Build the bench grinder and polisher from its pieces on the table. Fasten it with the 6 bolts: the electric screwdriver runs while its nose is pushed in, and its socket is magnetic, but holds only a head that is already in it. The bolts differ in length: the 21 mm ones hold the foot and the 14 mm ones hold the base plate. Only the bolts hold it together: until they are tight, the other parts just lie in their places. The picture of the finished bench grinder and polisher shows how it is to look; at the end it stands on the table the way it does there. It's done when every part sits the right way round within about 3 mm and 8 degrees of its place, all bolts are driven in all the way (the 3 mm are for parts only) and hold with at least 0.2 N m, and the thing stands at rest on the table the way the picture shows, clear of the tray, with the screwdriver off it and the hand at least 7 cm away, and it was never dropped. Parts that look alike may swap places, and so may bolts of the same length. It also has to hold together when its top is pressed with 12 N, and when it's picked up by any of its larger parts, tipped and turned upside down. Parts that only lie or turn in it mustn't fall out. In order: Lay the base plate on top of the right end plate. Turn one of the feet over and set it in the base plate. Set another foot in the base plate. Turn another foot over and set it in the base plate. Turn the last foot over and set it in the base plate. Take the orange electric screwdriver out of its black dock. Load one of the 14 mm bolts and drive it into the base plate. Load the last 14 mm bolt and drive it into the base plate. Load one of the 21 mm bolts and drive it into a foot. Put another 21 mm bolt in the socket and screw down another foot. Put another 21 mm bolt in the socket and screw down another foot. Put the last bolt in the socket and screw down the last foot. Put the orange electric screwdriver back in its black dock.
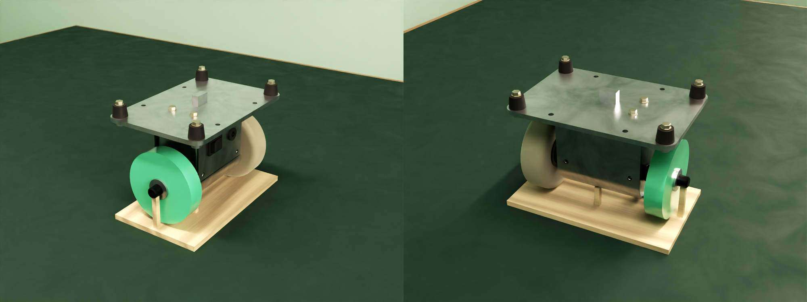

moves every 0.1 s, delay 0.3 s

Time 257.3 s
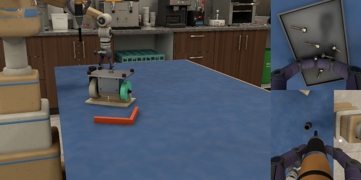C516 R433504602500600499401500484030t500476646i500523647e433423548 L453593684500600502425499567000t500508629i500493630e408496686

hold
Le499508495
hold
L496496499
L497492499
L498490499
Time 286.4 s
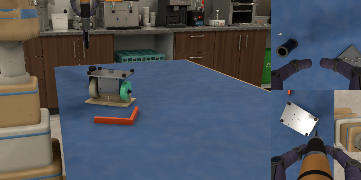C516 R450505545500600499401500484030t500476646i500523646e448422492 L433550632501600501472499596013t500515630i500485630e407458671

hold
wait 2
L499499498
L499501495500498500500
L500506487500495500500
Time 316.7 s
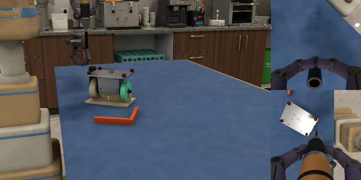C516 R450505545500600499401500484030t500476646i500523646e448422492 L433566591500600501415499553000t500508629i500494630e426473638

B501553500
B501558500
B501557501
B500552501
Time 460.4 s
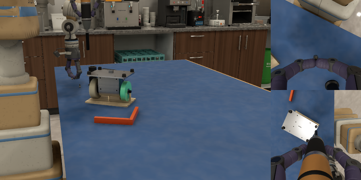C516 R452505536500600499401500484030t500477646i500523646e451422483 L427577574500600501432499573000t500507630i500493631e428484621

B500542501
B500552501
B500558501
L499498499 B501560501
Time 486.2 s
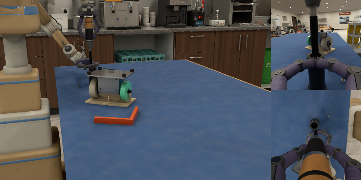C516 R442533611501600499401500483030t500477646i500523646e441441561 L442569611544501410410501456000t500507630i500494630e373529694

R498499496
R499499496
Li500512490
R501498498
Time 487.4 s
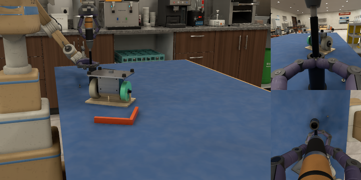C516 R442533611500600499401500484030t500477646i500523646e441441561 L442569611544501410410501456000t500508630i500494630e373528694

hold
hold
hold
hold
hold
hold
hold
hold
hold
hold
hold
Li500512491
hold
hold
hold
hold
hold
hold
hold
hold
hold
hold
hold
hold
hold
hold
hold
hold
Lt500496498
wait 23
R499498498500497500500
R499498498500492500500
R499498498501488501500
R499498498500487501500 Lt500495498
R499498498500490500500 Lt500494496i500507497
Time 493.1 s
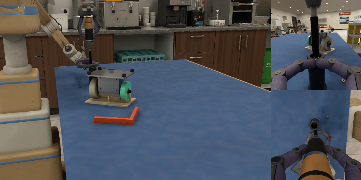C516 R442533611501600499402500482030t500477646i500523646e441441561 L442569611544501410410501456000t500508630i500494630e373528694

Re497497501
hold
Lt500493496i500507496
hold
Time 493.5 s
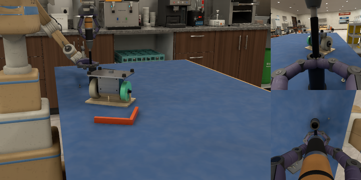C516 R442533611500600499406500467030t500477646i500523646e441440561 L442569611544501410410501456000t500508630i500496628e373528694

hold
hold
hold
R499499499
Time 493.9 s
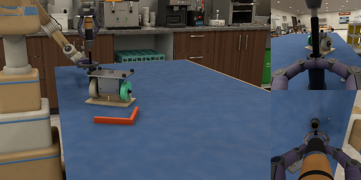C516 R442533611500600499406500465030t500477646i500523646e440440561 L442569611544501410410501456000t500507629i500496629e373529694

hold
hold
R499498499 Lt500496498i500505497
Lt500498499i500504498
Lt500497499
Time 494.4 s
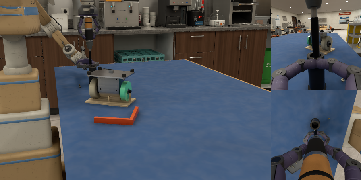C516 R442533611500600499406500465030t500477646i500523646e440440561 L442569611544501410410501456000t500506629i500496629e373529694

Li500505497
Lt500496498i500506497
Li500507496
Lt500495498
R499498498500496500500 Li500508496
R499498498500491500500
R499498498500488500500 Lt500495497
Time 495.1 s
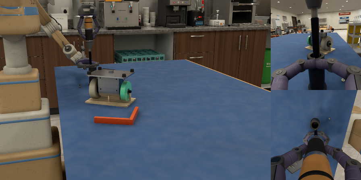C516 R442533611500600499406500465030t500477646i500523646e440440561 L442569611544501410410501456000t500506629i500496629e373529694

R499498498500487500500 Li500508495
R499498498500490500500
hold
hold
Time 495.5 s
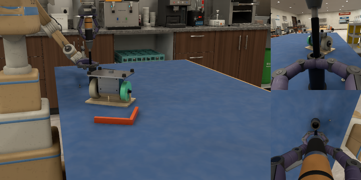C516 R442533611500600499412500453030t500477646i500523646e440439561 L442569611544501410410501456000t500506629i500496629e373529694

hold
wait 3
R500498499500496500500
R500498499500491500500
R499498498500488500500
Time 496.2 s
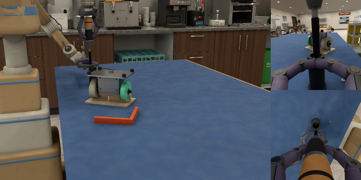C516 R442533611500600499415499448030t500477646i500523646e440439562 L442569611544501410410501456000t500506629i500496629e373529694

R499498498500488500500
R500498498500491500500
hold
hold
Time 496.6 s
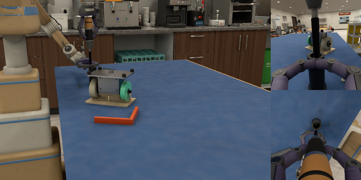C516 R442534611500600499422499437030t500477646i500523646e439439562 L442569611544501410410501456000t500506629i500496629e373529694

hold
hold
hold
hold
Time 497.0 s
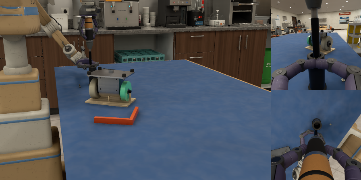C516 R443534611500600499426499433030t500477646i500523646e439438562 L442569611544501410410501456000t500506629i500496629e373529694

R499498498500496500500
R498498498500490500500
R498498498500487500500
R498498498500487500500
R499498498500491500500
hold
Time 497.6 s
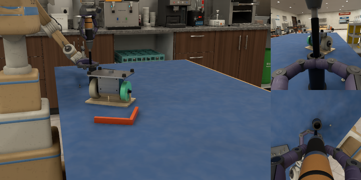C516 R443534611500600499433499426030t500477646i500523646e439438562 L442569611544501410410501456000t500506629i500496629e373529694

hold
hold
hold
hold
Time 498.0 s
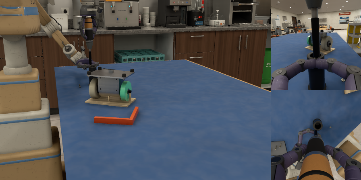C516 R443534611500600499441499420030t500477646i500523646e438437562 L442569611544501410410501456000t500506629i500496629e373529694

hold
R499498499500496500500
R499497499500490500500
R499497499500487500500
R499498499500487500500
R499498499500492500500
hold
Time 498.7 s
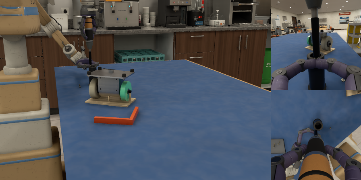C516 R443533611500600499446499416030t500477646i500523646e438437562 L442569611544501410410501456000t500506629i500496629e373529694

hold
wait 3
R499498498501499500500
R499498498501495500500
R499497498500490500500
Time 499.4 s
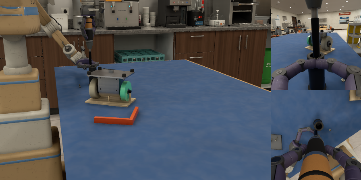C516 R443534611500600498457499410030t500477646i500523646e437436563 L442569611544501410410501456000t500506629i500496629e373529694

R499497499500488500500
R499498499500488500500
R499498498500491500500
hold
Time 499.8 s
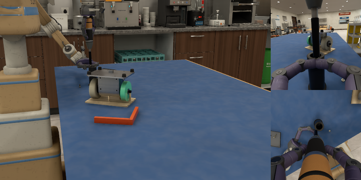C516 R443533611500600499464499407030t500477646i500523646e437436563 L442569611544501410410501456000t500506629i500496629e373529694

hold
hold
hold
hold
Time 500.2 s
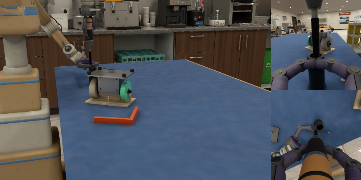C516 R443534611500600499475499403030t500477646i500523646e436435563 L442569611544501410410501456000t500506629i500496629e373529694

hold
R499497499500495500500
R499497499500490500500e496496503
R500498499500488500500
R500498498500488500500
R500498498500492500500
hold
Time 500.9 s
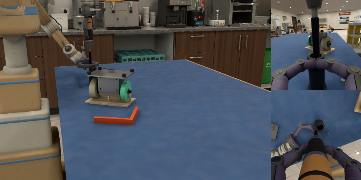C516 R443533612500600499484499401030t500477646i500523646e436434563 L442569611544501410410501456000t500506629i500496629e373529694

hold
hold
hold
hold
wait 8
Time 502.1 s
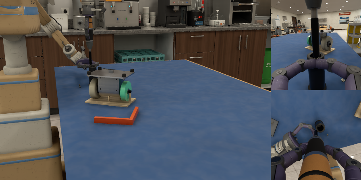C516 R443533612500600498493498400030t500477646i500523646e435434564 L442569611544501410410501456000t500506629i500496629e373529694

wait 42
R499498498
R498498498
hold
hold
R499498498500499500500
hold
hold
hold
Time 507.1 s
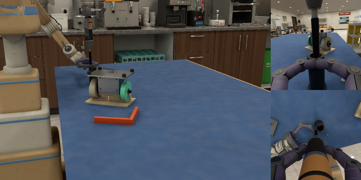C516 R443533611501600498493499400030t500477646i500523646e435434564 L442569611544501410410501456000t500506629i500496629e373529694

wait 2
R499498499500499500500
R499498499500495500500
R499498498500491500500
R499498497500489500500
R499498497500489500500
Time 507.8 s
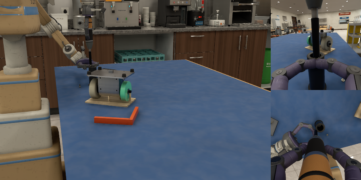C516 R443534611501600499495499400030t500477646i500523646e435434564 L442569611544501410410501456000t500506629i500496629e373529694

hold
R499498499500498500500
Ri500465482
hold
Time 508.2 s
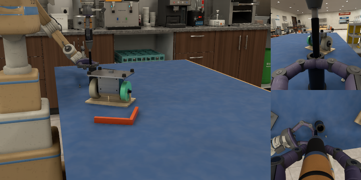C516 R443534611501600499509499400030t500477646i500523646e434433564 L442569611544501410410501456000t500506629i500496629e373529694

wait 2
R499498498500499500500
R499498498500495500500
R499497498500490500500
R499498498500488500500e502504500
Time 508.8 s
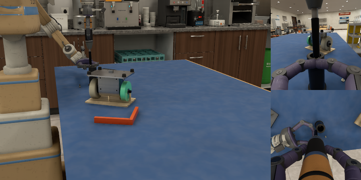C516 R443534611501600499511498401030t500477646i500523646e434433564 L442569611544501410410501456000t500506629i500496629e373529694

R499498498500490500500
R499498499500494500500
hold
hold
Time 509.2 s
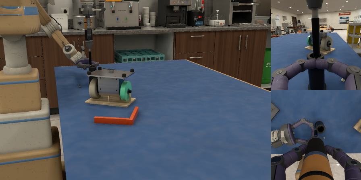C516 R442534611501600499525499403030t500477646i500523646e434433564 L442569611544501410410501456000t500506629i500496629e373529694

hold
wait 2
R500498498500499500500
R500497498500494500500
R499497498500490500500
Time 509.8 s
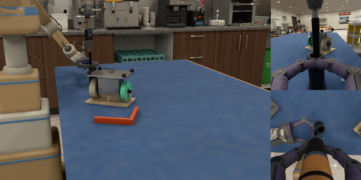C516 R442534611501600498528498404030t500477646i500523646e434433564 L442569611544501410410501456000t500506629i500496629e373529694

R499498498500489500500
R499499498500490500500
R500499498500493500500
hold
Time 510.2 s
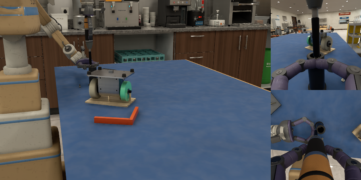C516 R443533611501600498537498407030t500477646i500523646e434433564 L442569611544501410410501456000t500506629i500496629e373529694

hold
hold
R499498499
hold
hold
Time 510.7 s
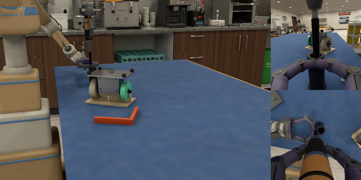C516 R443534611501600499545498411030t500477646i500523646e434432564 L442569611544501410410501456000t500506629i500496629e373529694

R499498498500496500500
R499498498500491500500e505505500
R499498498500488500500
R499498499500489500500
R499498499500493500500
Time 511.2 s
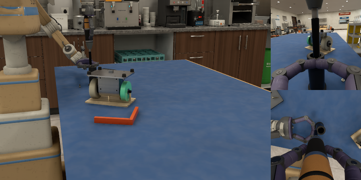C516 R443534611501600499548498413030t500477646i500523646e434432564 L442569611544501410410501456000t500506629i500496629e373529694

hold
hold
hold
hold
